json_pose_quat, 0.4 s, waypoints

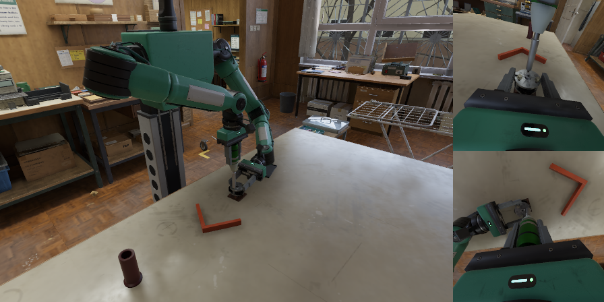R 481 -80 176, 0 1 -100, 0 -100 -1, 37. L 479 -51 53, 8 -98 -19, -100 -9 0, 56. Base. Camera 1014 -663 602, -62 64 -45, 72 69 -2
{"right": {"position": [0.481, -0.080, 0.176], "rotation": [0.006, -1.000, -0.002, -0.002], "gripper": 0.037}, "left": {"position": [0.479, -0.051, 0.053], "rotation": [0.431, 0.570, -0.521, 0.467], "gripper": 0.056}, "base": [0.000, 0.000, 0.000]}

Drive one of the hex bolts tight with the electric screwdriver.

{"right": {"position": [0.480, -0.080, 0.171], "gripper": 0.027}, "left": {"position": [0.479, -0.050, 0.053], "rotation": [0.430, 0.570, -0.521, 0.467], "gripper": 0.046}}
